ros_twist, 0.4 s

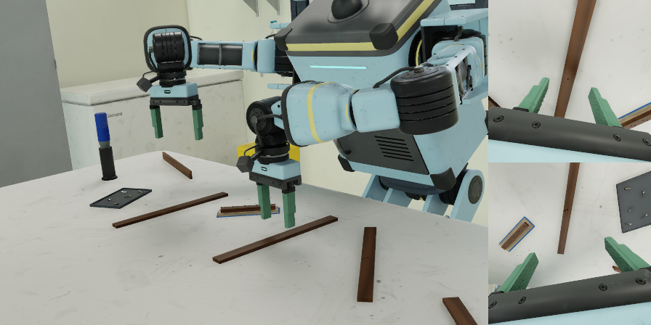R 450 -271 182, 0 0 -100, 35 -94 0, 110. L 455 80 47, 0 0 -100, -5 -100 0, 66. Base. Camera 1198 947 453, -59 -77 -24, -78 63 -8

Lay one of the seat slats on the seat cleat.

right_twist: {linear: {x: 0.000, y: 0.000, z: 0.000}, angular: {x: 0.00, y: 0.00, z: 0.00}}
right_gripper: {position: 0.110}
left_twist: {linear: {x: 0.006, y: 0.008, z: -0.067}, angular: {x: 0.00, y: 0.00, z: 0.00}}
left_gripper: {position: 0.046}
cmd_vel: {linear: {x: 0.000, y: 0.000}, angular: {z: 0.000}}
